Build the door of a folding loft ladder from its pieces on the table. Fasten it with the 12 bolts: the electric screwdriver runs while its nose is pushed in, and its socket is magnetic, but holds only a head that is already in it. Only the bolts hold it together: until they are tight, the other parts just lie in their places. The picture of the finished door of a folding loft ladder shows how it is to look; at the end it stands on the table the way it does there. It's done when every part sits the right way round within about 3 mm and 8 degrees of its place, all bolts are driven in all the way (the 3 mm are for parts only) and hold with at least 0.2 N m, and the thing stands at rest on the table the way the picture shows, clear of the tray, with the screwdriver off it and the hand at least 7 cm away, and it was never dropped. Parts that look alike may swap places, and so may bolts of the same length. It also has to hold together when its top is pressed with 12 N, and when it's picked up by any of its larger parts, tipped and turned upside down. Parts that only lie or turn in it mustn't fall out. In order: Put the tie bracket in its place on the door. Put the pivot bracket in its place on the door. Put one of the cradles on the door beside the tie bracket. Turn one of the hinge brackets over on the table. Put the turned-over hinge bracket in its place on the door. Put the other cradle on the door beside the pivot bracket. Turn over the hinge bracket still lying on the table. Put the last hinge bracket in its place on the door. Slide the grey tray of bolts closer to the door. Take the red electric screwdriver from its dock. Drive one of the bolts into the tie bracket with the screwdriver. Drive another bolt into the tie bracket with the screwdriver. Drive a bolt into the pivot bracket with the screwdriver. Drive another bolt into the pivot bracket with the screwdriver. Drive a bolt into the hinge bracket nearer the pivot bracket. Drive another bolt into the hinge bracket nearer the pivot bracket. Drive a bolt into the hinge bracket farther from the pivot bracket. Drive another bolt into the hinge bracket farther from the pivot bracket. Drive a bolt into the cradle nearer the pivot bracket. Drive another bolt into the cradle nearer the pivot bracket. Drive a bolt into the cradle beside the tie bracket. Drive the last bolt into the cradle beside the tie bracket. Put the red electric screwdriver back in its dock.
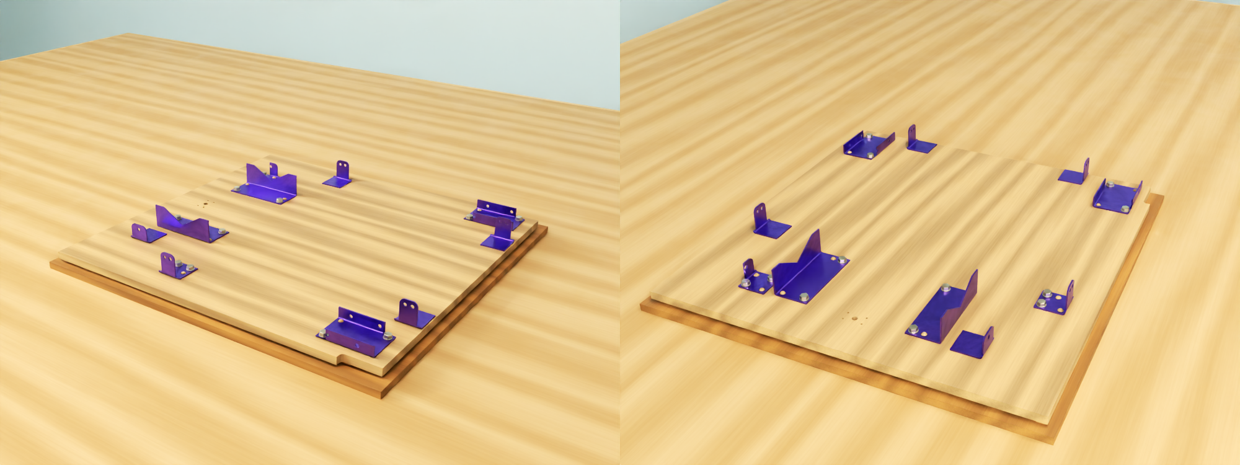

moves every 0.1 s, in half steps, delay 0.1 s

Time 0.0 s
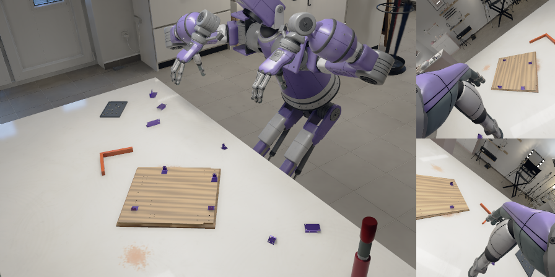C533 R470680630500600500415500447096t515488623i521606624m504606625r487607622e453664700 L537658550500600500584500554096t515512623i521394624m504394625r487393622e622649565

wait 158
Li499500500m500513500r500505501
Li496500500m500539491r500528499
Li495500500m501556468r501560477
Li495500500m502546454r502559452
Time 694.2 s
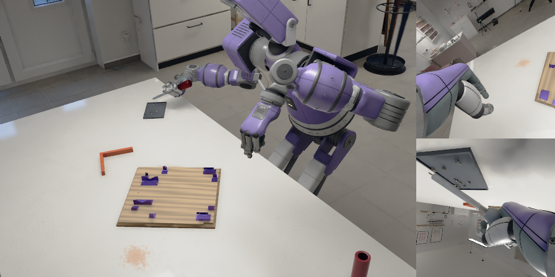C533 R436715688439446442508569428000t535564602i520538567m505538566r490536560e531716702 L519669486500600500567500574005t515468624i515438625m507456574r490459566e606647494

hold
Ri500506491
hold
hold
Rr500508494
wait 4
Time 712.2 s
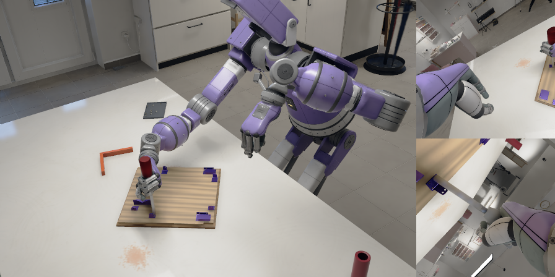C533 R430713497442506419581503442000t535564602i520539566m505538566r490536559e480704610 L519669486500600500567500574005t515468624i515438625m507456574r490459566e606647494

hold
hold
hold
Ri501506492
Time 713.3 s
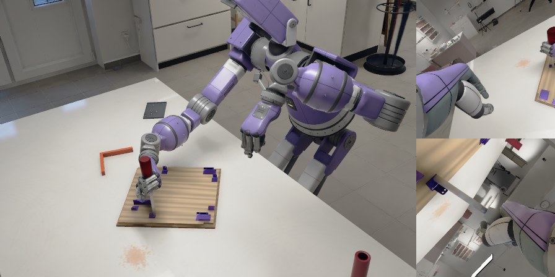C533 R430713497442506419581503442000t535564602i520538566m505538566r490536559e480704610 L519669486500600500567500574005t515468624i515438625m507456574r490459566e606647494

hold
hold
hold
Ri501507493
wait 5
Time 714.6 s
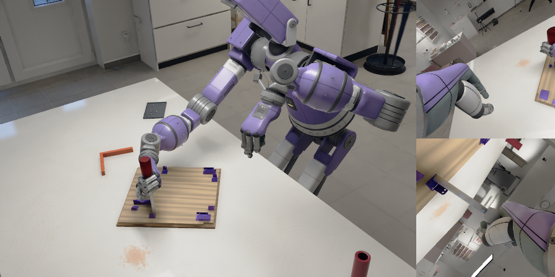C533 R430713497442506419581503442000t535564602i520539567m505538566r490536560e480704610 L519669486500600500567500574005t515468624i515438625m507456574r490459566e606647494

hold
Rr499508494
hold
hold
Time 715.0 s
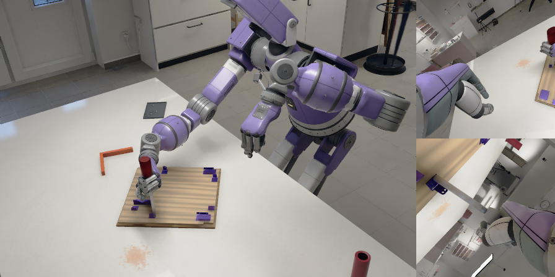C533 R430713497442506419581503442000t535564602i520539567m505538566r491536560e480704610 L519669486500600500567500574005t515468624i515438625m507456574r490459566e606647494

Ri501506492
hold
hold
hold
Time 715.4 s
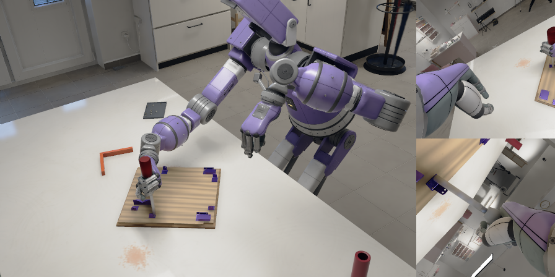C533 R430713497442506419581503442000t535564602i520539567m505538566r490536560e480704610 L519669486500600500567500574005t515468624i515438625m507456574r490459566e606647494

hold
Rm500508494
hold
hold
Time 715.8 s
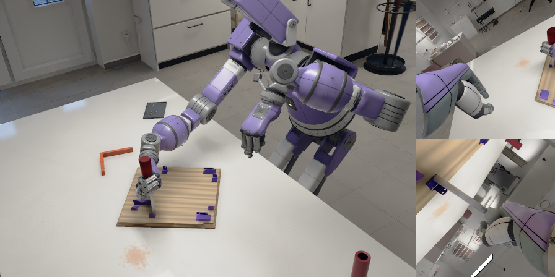C533 R430713497442506419581503442000t535564602i520539567m505538566r490536560e480704610 L519669486500600500567500574005t515468624i515438625m507456574r490459566e606647494

hold
hold
hold
hold
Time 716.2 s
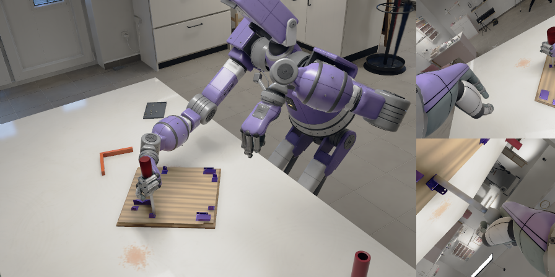C533 R430713497442506419581503442000t535564602i520539566m505538566r490536560e480704610 L519669486500600500567500574005t515468624i515438625m507456574r490459566e606647494

hold
Ri500507492
Rr500508493
hold
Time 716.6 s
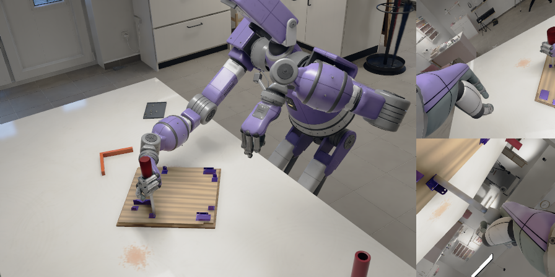C533 R430713497442506419581503442000t535564602i520539566m505538566r490536560e480704610 L519669486500600500567500574005t515468624i515438625m507456574r490459566e606647494

hold
hold
hold
hold
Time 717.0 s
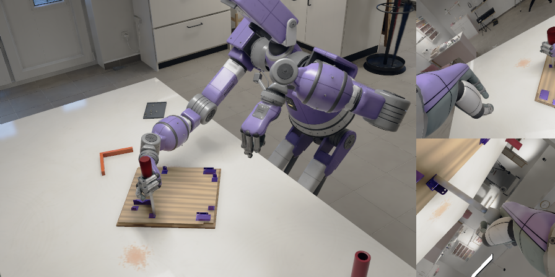C533 R430713497442506419581503442000t535564602i520539566m505538566r491536559e480704610 L519669486500600500567500574005t515468624i515438625m507456574r490459566e606647494

hold
hold
hold
Rr499508494
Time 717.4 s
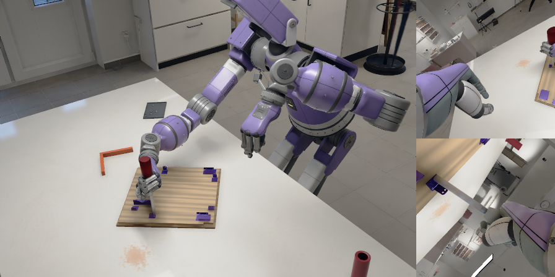C533 R430713497442506419581503442000t535564602i520539566m505538566r491536559e480704610 L519669486500600500567500574005t515468624i515438625m507456574r490459566e606647494

Ri501506492
hold
hold
hold
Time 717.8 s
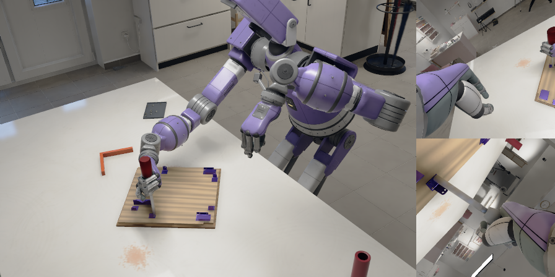C533 R430713497442506419581503442000t535564602i520538566m505538566r490536559e480704610 L519669486500600500567500574005t515468624i515438625m507456574r490459566e606647494

Rm501508494
hold
hold
Rm500508494
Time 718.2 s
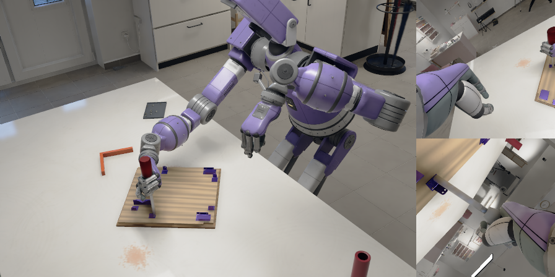C533 R430713497442506419581503442000t535564602i520538566m506538566r490536559e480704610 L519669486500600500567500574005t515468624i515438625m507456574r490459566e606647494

hold
hold
hold
hold
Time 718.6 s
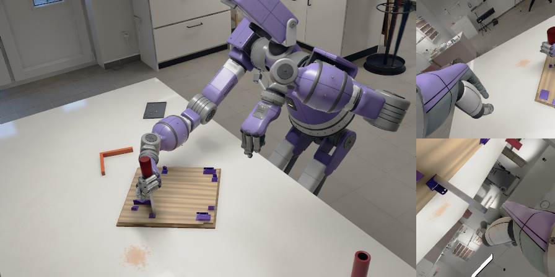C533 R430713497442506419581503442000t535564602i520538566m506538566r490536559e480704610 L519669486500600500567500574005t515468624i515438625m507456574r490459566e606647494

R503498503
R501456504
R500428508
R498434519499502502500r500509494
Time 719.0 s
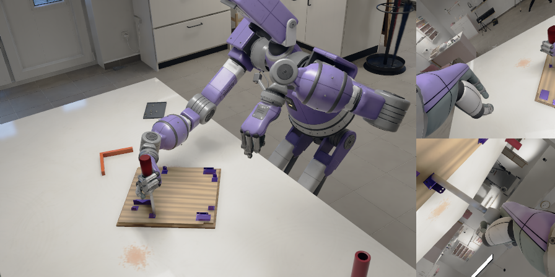C533 R430710497442506419581503442000t535564602i520538566m506538566r490535559e479704611 L519669486500600500567500574005t515468624i515438625m507456574r490459566e606647494

R497470542502502501500
R493482569504502501500
R491480593504504501500i501507493m499508495
R492482609507504503500
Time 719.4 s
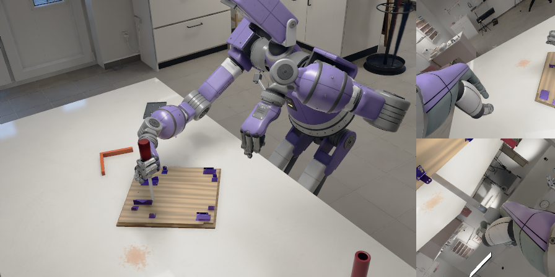C533 R429701506441506420580505441000t535564602i520539566m506538566r491536559e473705622 L519669486500600500567500574005t515468624i515438625m507456574r490459566e606647494

R494484616507504503500r499509495
R492490617507504503500r499508495e494512608
R490494615507504503500
R489494613507504503500
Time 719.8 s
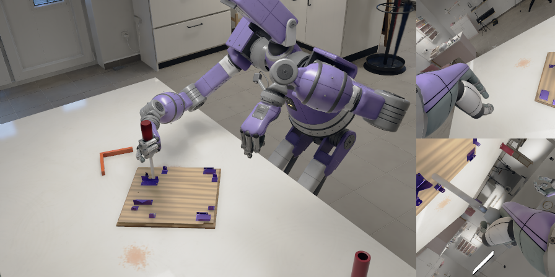C533 R428698529438508422578509438000t535564602i520539567m505538566r491536560e470708644 L519669486499600500567500574005t515468624i515438625m507456574r490459566e606647494

R488494616508504500500r499509494
R489498611506504501500i501506492m500508494
R489500613507504503500r499508494
R489504613509504502500
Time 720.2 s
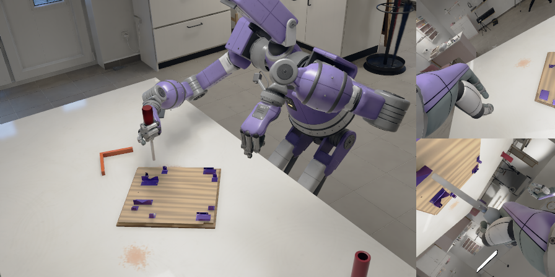C533 R426697553435510425576513436000t535564602i520539567m505538566r491536560e471707665 L519669486500600500567500574005t515468624i515438625m507456574r490459566e606647494

R489504611509504502500i500506492
R487504614507504503500
R488506616507504503500
R485508612506504501500
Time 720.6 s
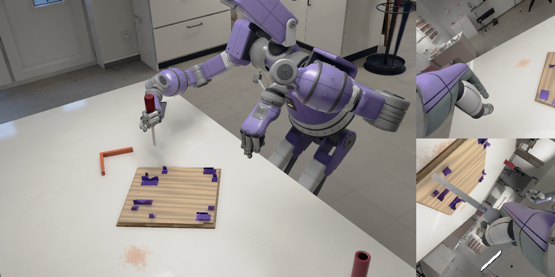C533 R424698576433513427574518435000t535564602i520539566m505538566r490536560e477702686 L519669486499600500567500574005t515468624i515438625m507456574r490459566e606647494

R483510611506506501500
R483512611509506502500e549478561
R485512610509504502500
R485512614507504503500
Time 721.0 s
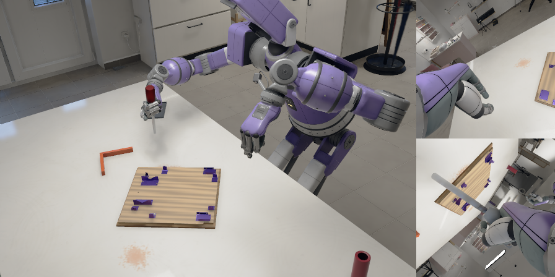C533 R421700599430515430572522434000t535564602i520539566m505538566r490536560e486696701 L519669486499600500567500574005t515468624i515438625m507456574r490459566e606647494

R487512614507506503500
R486512616508506500500
R486514616508506500500
R487518614507506503500
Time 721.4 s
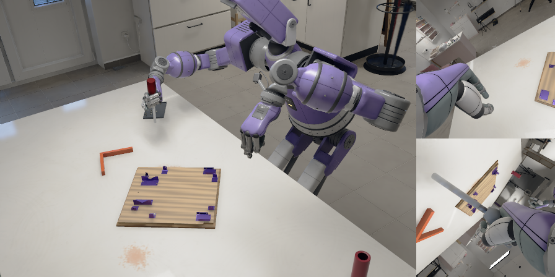C533 R418703623428517433569527433000t535564602i520539566m505538566r490536560e497695709 L519669486500600500567500574005t515468624i515438625m507456574r490459566e606647494

R489522613507506503500
R489522611508506500500
R488526609508506500500
R490528597506504501500
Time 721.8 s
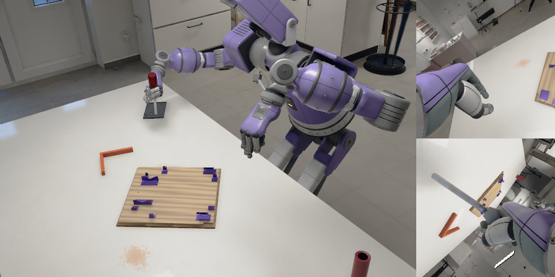C533 R416708647426519436566531432000t535564602i520539566m505538566r490536560e505697712 L519669486500600500567500574005t515468624i515438625m507456574r490459566e606647494

R491530584506504501500
R492528563
R495524542504504499500r498508494
R497518523
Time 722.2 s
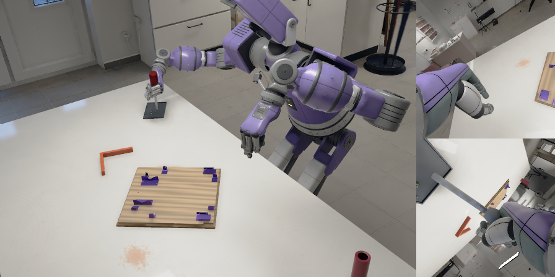C533 R414714663424521438565534432000t535564602i520539566m505538566r490536560e507697713 L519669486500600500567500574005t515468624i515438625m507456574r490459566e606647494

R498510511
Rr499508494
hold
hold
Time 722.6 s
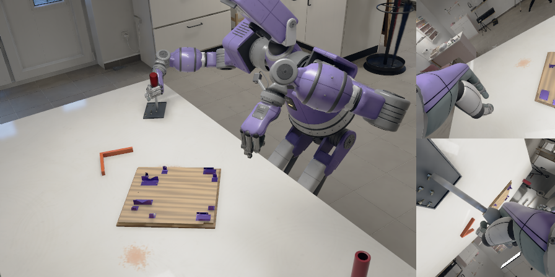C533 R414717667423521439564535431000t535564602i520539566m505538566r490536560e507697713 L519669486500600500567500574005t515468624i515438625m507456574r490459566e606647494

Rr500508494
Rm501508494
hold
hold
hold
hold
hold
Rm499508494
hold
hold
Rm500508495
hold
hold
hold
hold
hold
hold
Ri501506493
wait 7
Rr499508495
hold
hold
hold
hold
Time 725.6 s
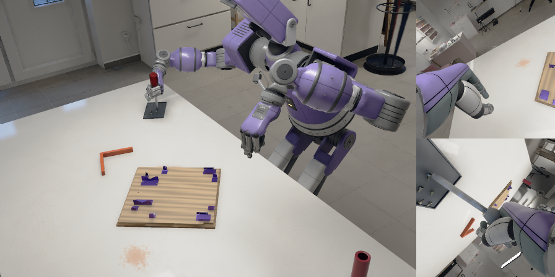C533 R414716667423521440564535431000t535564602i520539566m505538566r490536560e507697713 L519669486500600500567500574005t515468624i515438625m507456574r490459566e606647494

R500498502498500499500m500508494
R500496508492500500500
R501494514487500499500
R501492520482500500500
R502490524478500501500
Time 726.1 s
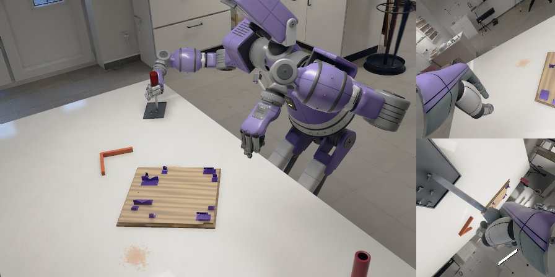C533 R414716668423518438564531430000t535564602i520539566m506538566r490536560e507698712 L519669486500600500567500574005t515468624i515438625m507456574r490459566e606647494

R500488525478500501500r499508494
R500488525478500501500
R500488525478500501500
R500490525477500499500
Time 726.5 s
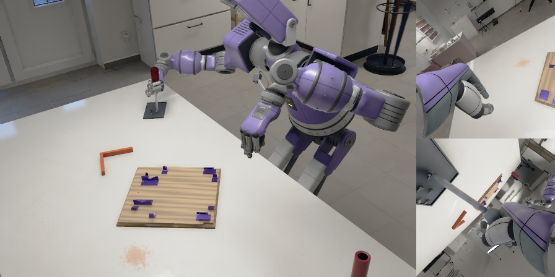C533 R414713673423507436564520426000t535564602i520539566m506538566r490536560e506701710 L519669486500600500567500574005t515468624i515438625m507456574r490459566e606647494

R499490523480500501500
R500494518484500500500
R501500512490500500500
R499506506496500499500
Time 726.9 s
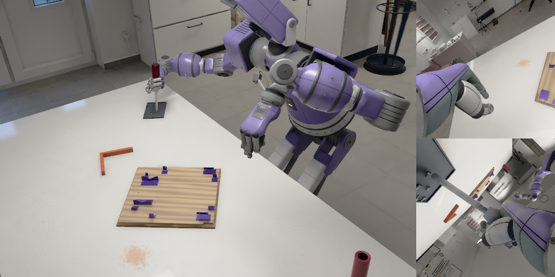C533 R414711678424497436564508424000t535564602i520539566m506538566r490536559e504703708 L519669486500600500567500574005t515468624i515438625m507456574r490459566e606647494

R500508502
R501506504502504500500i500507493
R503504512502508500500
R503504522501514498500
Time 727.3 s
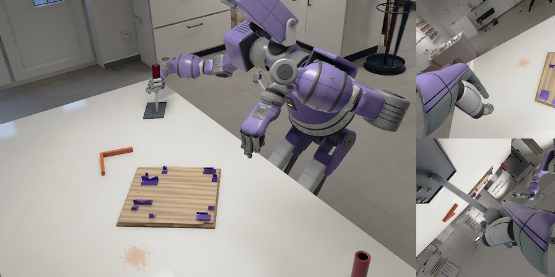C533 R414712679423495436563507423000t535564602i520539566m506538566r490536559e504703707 L519669486500600500567500574005t515468624i515438625m507456574r490459566e606647494

R503504532500518498500
R504504534500520500500
R502504536500520500500
R500502535502522500500
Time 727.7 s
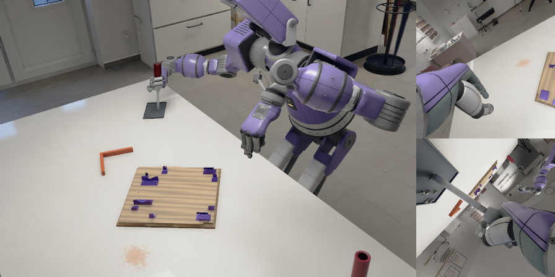C533 R414712685416495446554507416000t535564602i520539566m505538566r490536559e509705708 L519669486500600500567500574005t515468624i515438625m507456574r490459566e606647494

R498502535502522500500i501506492e526516498
R494502536500522500500
R490502537500524500500
R486502536500524500500
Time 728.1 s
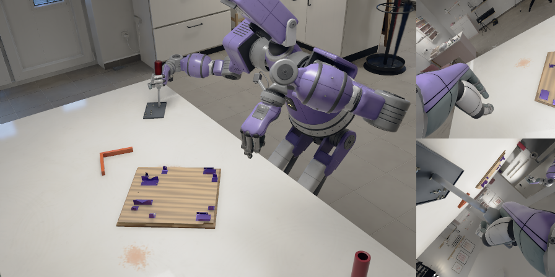C533 R414712693409496459540507409000t535564602i520539566m505538566r490536559e514707708 L519669486500600500567500574005t515468624i515438625m507456574r490459566e606648494

R483502533500524502500
R480502529500524502500
R478502528500522500500
R476502528502520500500
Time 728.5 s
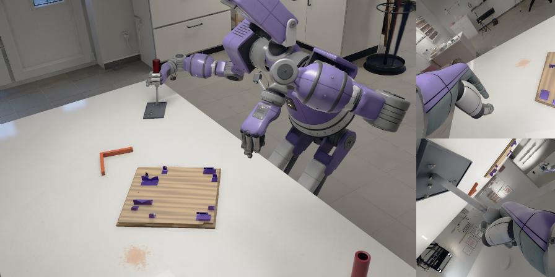C533 R410712700403495476524507403000t535564602i520539566m505538566r490536559e517708708 L519669486500600500567500574005t515468624i515438625m507456574r490459566e606647494

R473502525502520501500
R474502520500520502500
R477502516500516500500
R480502511500510500500
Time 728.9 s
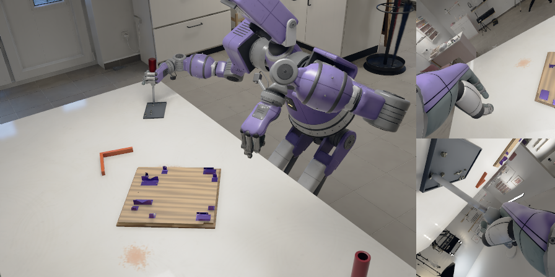C533 R405712706401495490510507401000t535564602i520539566m505538566r490536559e517709707 L519669486500600500567500574005t515468624i515438625m507456574r490459566e606647494

R481502505
R484502500
R485502499
R490500500
